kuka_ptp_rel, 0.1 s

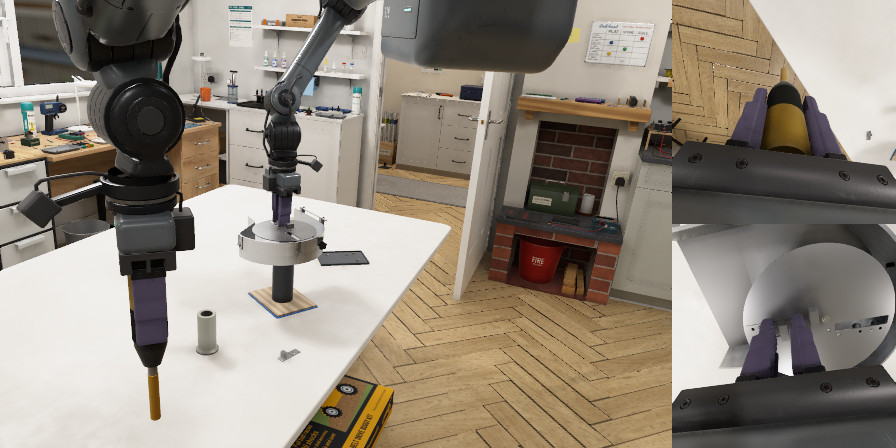R joints 59 83 -116 105 -34 -16 75, 229 -487 207, 0 0 -100, -49 87 0, 19. L joints 98 55 -125 118 -63 -8 -15, 380 290 363, -1 0 -100, 27 -96 0, 36. Torso joints 689. Base. Camera 264 802 652, -12 -94 -33, -99 11 6

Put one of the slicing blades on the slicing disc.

R: PTP_REL {A1 0.21, A2 0.34, A3 0.21, A4 0.39, A5 -0.44, A6 -0.08, A7 0.03}
L: GRIP(27.4)
